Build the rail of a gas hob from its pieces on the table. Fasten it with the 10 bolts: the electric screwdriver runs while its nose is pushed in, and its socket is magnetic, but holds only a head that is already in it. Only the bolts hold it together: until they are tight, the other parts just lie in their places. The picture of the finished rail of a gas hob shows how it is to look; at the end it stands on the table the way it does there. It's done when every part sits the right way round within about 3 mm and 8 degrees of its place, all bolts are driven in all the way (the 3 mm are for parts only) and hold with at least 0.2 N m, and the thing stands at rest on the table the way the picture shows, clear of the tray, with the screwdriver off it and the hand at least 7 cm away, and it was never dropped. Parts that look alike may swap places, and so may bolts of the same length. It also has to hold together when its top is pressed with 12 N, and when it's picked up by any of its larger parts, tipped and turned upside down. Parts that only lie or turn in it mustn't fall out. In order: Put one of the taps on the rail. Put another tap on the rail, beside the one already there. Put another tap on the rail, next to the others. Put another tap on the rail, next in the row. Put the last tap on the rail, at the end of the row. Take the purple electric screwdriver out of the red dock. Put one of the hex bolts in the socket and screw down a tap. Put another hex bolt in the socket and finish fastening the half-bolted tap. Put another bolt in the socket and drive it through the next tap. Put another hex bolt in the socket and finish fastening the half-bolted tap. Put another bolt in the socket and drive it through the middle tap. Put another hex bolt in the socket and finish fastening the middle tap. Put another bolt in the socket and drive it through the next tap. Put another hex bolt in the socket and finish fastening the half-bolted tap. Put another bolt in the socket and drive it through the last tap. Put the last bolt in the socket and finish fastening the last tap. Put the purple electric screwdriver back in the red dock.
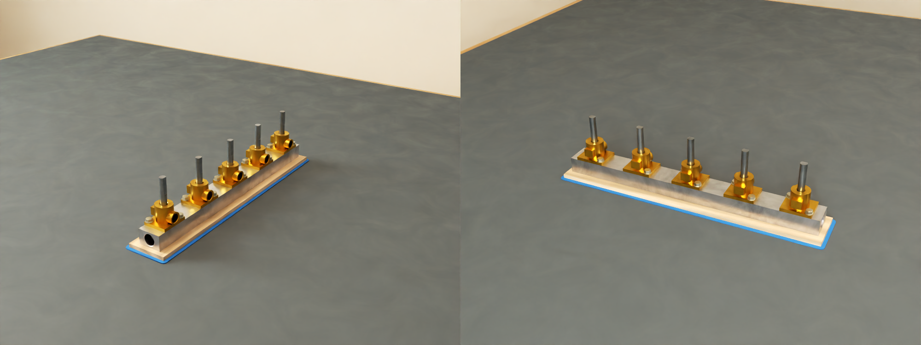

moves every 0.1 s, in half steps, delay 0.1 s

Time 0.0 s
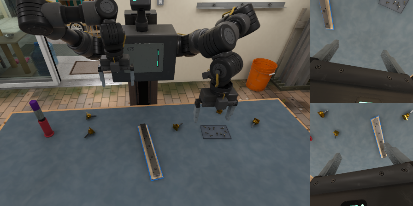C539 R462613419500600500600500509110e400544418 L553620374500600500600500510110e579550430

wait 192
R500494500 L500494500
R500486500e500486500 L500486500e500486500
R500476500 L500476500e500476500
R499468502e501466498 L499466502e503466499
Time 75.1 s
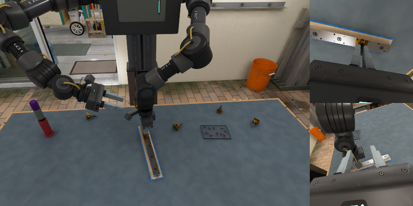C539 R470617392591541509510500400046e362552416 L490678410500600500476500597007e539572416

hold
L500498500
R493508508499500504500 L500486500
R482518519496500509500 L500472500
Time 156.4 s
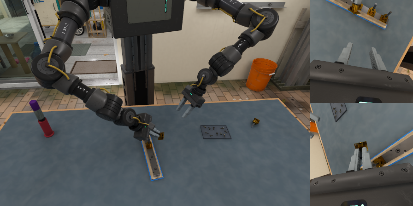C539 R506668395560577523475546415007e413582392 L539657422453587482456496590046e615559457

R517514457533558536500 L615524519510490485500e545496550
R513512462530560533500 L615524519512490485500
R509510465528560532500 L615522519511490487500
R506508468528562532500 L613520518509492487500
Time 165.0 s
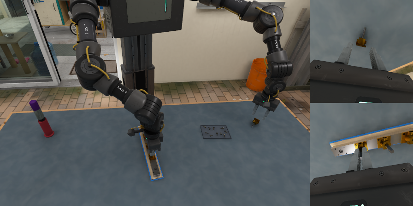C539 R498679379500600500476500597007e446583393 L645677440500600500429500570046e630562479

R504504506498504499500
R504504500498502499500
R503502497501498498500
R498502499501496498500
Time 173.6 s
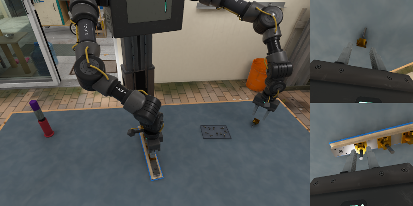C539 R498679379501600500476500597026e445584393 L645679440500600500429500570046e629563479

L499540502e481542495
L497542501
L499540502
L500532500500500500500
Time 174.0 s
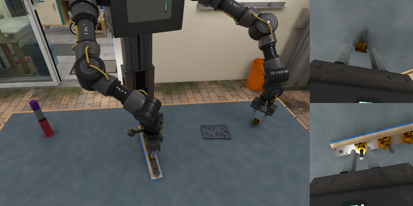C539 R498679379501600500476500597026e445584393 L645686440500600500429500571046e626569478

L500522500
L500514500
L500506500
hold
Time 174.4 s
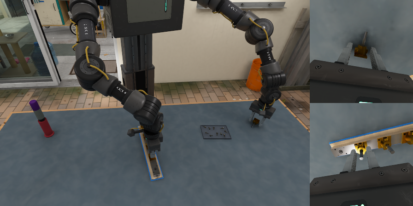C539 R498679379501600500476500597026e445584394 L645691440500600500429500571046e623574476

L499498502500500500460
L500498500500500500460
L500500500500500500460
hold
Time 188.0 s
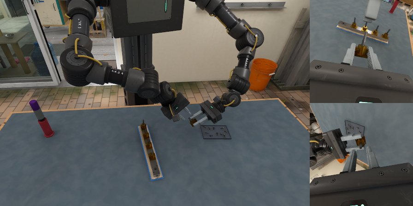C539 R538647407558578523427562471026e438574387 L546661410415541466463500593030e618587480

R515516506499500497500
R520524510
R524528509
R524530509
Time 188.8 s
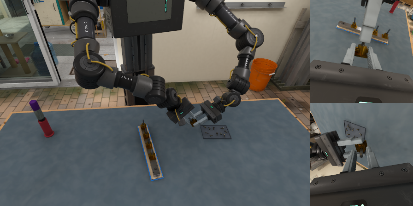C539 R545656409559578523428563471025e446580391 L546661410415541466463500593030e618587480

hold
R500500500
L499500502500500500516
hold
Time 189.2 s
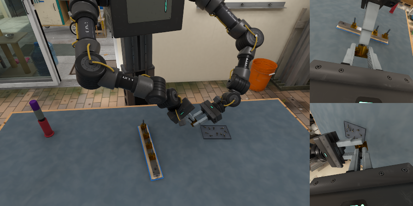C539 R545656409559578522428563471007e446581392 L546661410415541466463500593030e618587480

hold
L500500500
R498500499 L502500501
R489504496 L511494504
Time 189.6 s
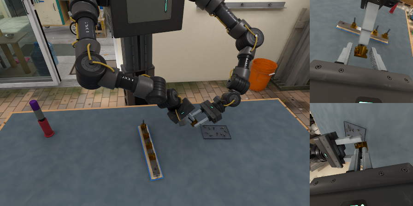C539 R545657409559578522428563471007e446581392 L546661410415541466463500593046e618587480

R475510488504502501500 L526488510
R459514473509516510500 L539480515
R450516457515530521500 L545478517
R447514448520544531500 L539480515
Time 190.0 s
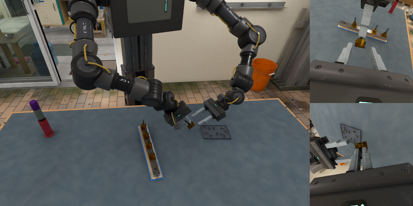C539 R538659405556580521421559482007e442581391 L552658412415541466463500593046e622583484

R449514444522550536500 L529486513
R451512443522556536500
R450512442520558536500 L507498503
R448510439517560534500
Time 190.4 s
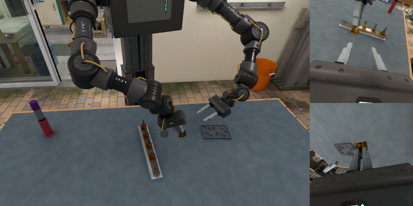C539 R530662395543589516410541516007e442579390 L556656414415541466463500593046e624581486

R446510441515560534500
R448510441513562533500
R447510443511562532500
R450508442507564533500
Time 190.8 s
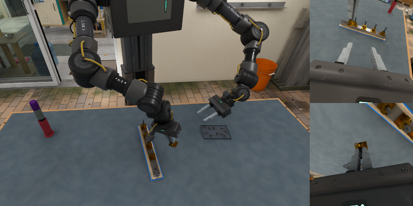C539 R519664383528595511419518556007e444577389 L556656414415541466463500593046e624581486

R449508444503564531500
R451508445500562528500
R452510447499560525500
R458516454498554523500
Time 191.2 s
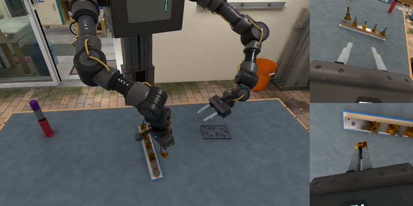C539 R508666371510599504452501588007e449575390 L556656414415541466463500593046e624581486

R464524460495544519500
R477536472495530513500
R486544482497520507500
R492540493
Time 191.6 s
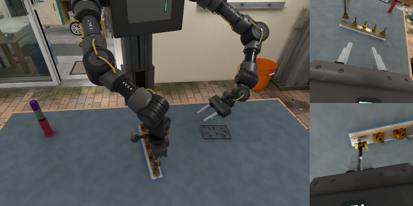C539 R503671365501600501473500596007e454576392 L556656414415541466463500593046e624581486

R497530497
R498516499
R500506500
hold
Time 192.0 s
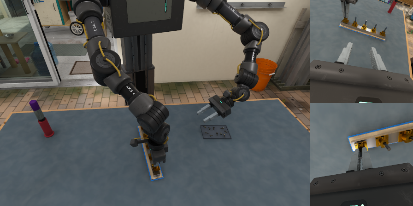C539 R502677364500600500475500597007e459579395 L556656414415541466463500593046e624581486

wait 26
R500500500
R500504500
R500508500500502500500
R500510500
R500506500
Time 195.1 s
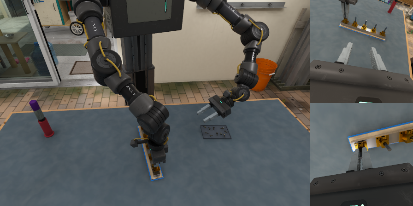C539 R502677364500600500476500597007e459579395 L556656414415541466463500593046e624581486

R500504500
R499504502
hold
hold
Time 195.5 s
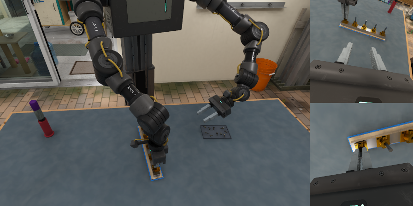C539 R503678364500600500476500597007e460580396 L556656414415541466463500593046e624581486

hold
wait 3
R498504499
R497502497
R496502494
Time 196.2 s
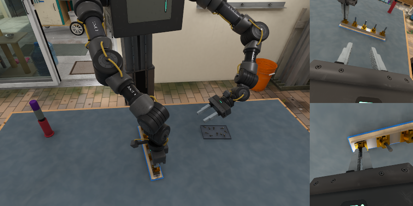C539 R503678364500600500476500597007e460580396 L556656414415541466463500593046e624581486

R497504492
R498504493
R500502496500498500500
R500502500
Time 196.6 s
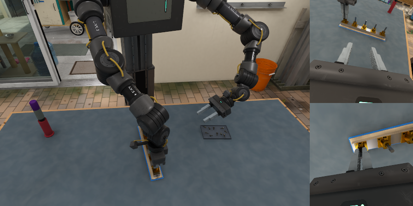C539 R502678363500600501476499597007e462579396 L556656414415541466463500593046e624581486

R500502506498502499500
R497502507498504499500
R494502504500502500500
R494502498502498501500
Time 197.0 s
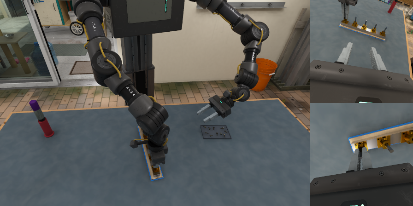C539 R502678363500600499477501597007e459580395 L556656414415541466463500593046e624581486

R503502497502496501500
R508502497 L500500500
R502504494
R498502495498502499500
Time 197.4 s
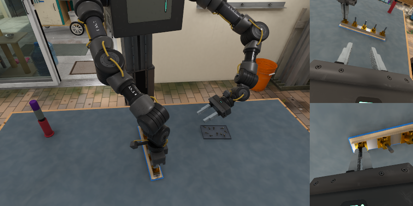C539 R502679363499600501475499597007e462579396 L556656414415541466463500593046e624581486

R499502502498504499500
R503502503
R504502500
R501502496500498500500
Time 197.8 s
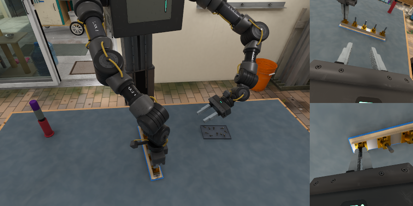C539 R502679363499600500477500597007e461580396 L556656414415541466463500593046e624581486

R496502500501496498500
R495502502
R497502501500500500500
R500502500
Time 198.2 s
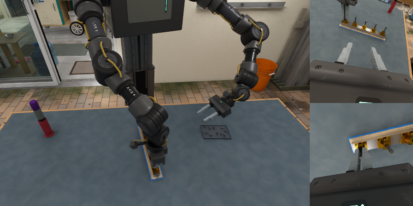C539 R502679363500600500475500597007e460580396 L556656414415541466463500593046e624581486

hold
hold
hold
hold
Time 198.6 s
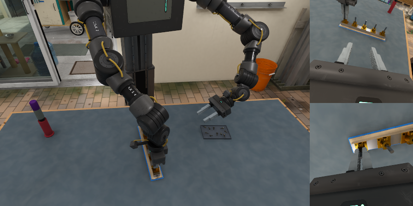C539 R502679363500600500476500597007e461580396 L556656414415541466463500593046e624581486

hold
hold
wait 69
R500502500500500500519
hold
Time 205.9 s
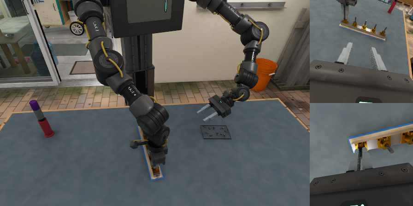C539 R502679363500600500476500597007e461580396 L556656414415541466463500593046e624581486

hold
hold
R500496500 L500500500503500499469
R500482500 L507504505508498495500
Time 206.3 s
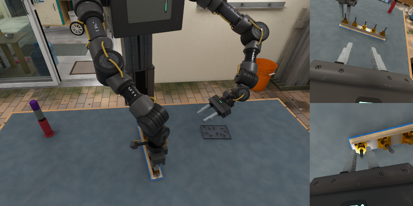C539 R502679363500600500476500597026e461580396 L556656414415541466463500593046e624581486

R497464501500500500526 L513510509520494488500
R490440503 L524520516533486481500
R478424507e433464461 L531524520545478472500
R449428515e407462458 L540528524552472466500
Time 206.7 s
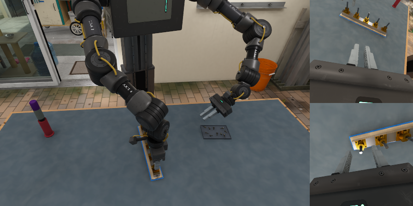C539 R501671364500600500476500597052e456578393 L559658416422554469457489589015e626578485

R423440528500498500500e387458459 L546528526554468461500
R404452538e381450465 L547530529554464459500
R399454540e385436471 L547528529551460457500
R396458541502498501500e391438482 L549528529547456456500
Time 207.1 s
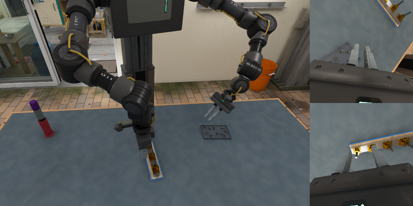C539 R487659369500600499475501597052e435569385 L568664421445581478433473569015e628572483

R396460541e395444489 L549526528541456456500
R398462542504498501500e398448497 L548524527536456456500
R398464542504498500500 L543522527531458458500
R398464542503496499500 L538518523523462462500
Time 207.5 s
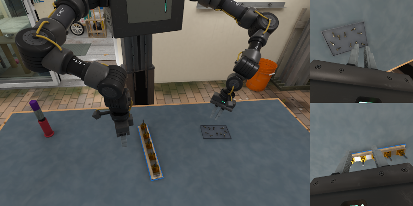C539 R466651377500600499474501596052e414558382 L578669427477597490410482539015e626569476

R398466542 L531514519517470468500
R398466542 L522510515512478475500e475498465
R399468540501498503500 L513506509508484484500
R396470541 L509504505505492491500
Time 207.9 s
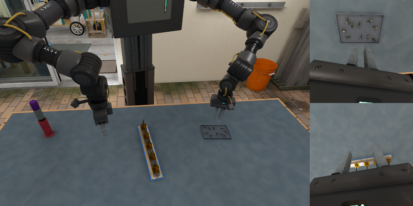C539 R444643386500600499472501596052e388551389 L584672430499600499402499518015e620568468

R397474540502496501500
R396474541
R394476543
R394476543500498500500
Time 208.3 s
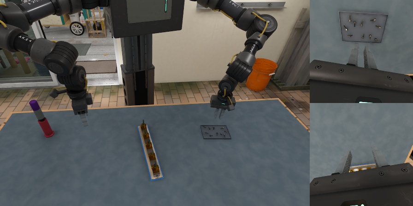C539 R426639393500600500470500595052e373548397 L585672431500600500401500517015e620568467

R394480543
R394482541502496501500
R396484541 L500500500
R396486541
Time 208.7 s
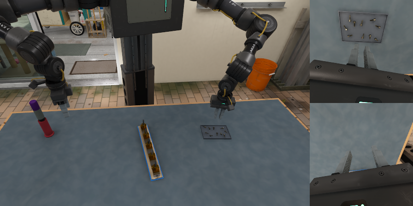C539 R402634402500600500468500595052e350541420 L585672431500600500401500517015e620568467

R396488541499498502500
R394488541
R397490540500498500500
R401492539500498500500e464478610
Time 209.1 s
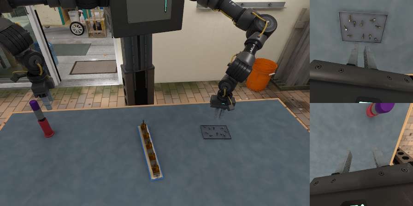C539 R384632409500600500467500594052e341537436 L585672431500600500401500517015e620569467

R408494538500498500500
R423496533500498500500
R437498525
R455500517e494494543
